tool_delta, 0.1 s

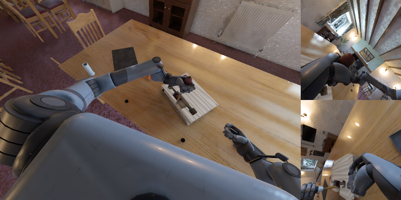R 378 526 123, -75 -1 66, 55 56 62, 0, tips 18 39 107, 24 50 109, 6 43 72, -13 41 64. L 194 417 255, 31 -4 -95, -95 3 -31, 0, tips 38 -59 105, 24 -37 70, 6 -36 69, -12 -33 63. Base. Head 21 62. Camera 647, 0 88 47, 100 0 0

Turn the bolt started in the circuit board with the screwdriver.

R500500500t500500500i500500500m500500499r500500500 L499503505483497495500t499497498i498493487m503489491r502489489 B500500500
